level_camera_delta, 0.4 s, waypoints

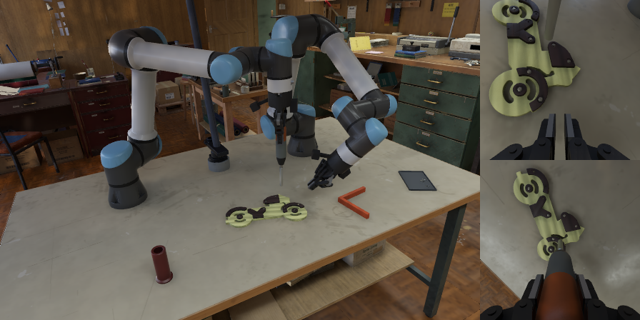R 106 402 997, 0 100 -1, 22 1 98, 35. L 221 592 999, -60 76 23, 10 -21 97, 9. Camera 1445, -3 44 90, 100 7 0

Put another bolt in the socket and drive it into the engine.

R505496501500500500466 L592500517523456477501
